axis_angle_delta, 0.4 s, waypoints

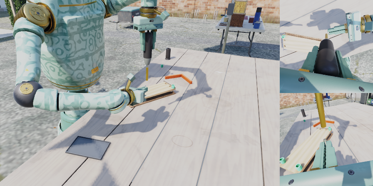R 473 -61 149, 13 97 -18, 99 -12 9, 2. L 477 -42 342, -1 0 -100, -57 -82 0, 36. Base. Camera 811 -804 577, -38 79 -48, 90 44 0

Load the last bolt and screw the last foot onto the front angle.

right position: 0.2 0.5 0.2; rotation: 0.43 0.89 -0.18 5.5; gripper: 0.4
left position: -0.1 -0.3 0.0; rotation: -0.62 -0.23 -0.75 0.6; gripper: 2.5
base: 0.0 0.0 0.0
